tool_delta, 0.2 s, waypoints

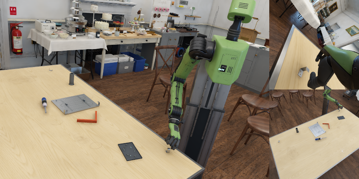R 333 849 1154, -36 91 -23, 26 -14 -95, 25, tips 16 19 106, 16 75 107, 6 44 75, -10 40 66. Base. Camera 1657, 6 40 91, 99 -15 0

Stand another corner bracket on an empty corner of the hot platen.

R510498515500499500501t500499500i500500500m500500500r500500500 B500500500
